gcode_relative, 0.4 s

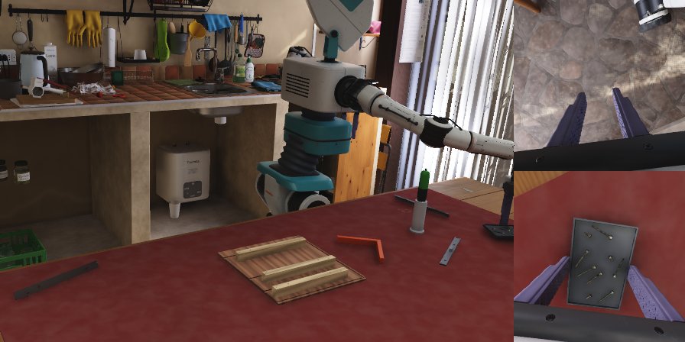R 395 -676 27, -1 0 -100, -40 -92 1, 96. L 408 282 112, 0 1 -100, -98 21 0, 43. Base. Camera -1159 -1801 702, 44 85 -29, 89 -45 5

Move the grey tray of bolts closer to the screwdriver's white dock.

T1 G91 G1 X0.0 Y-0.1 Z39.1 A0.0 B0.0 C0.0 S85.7
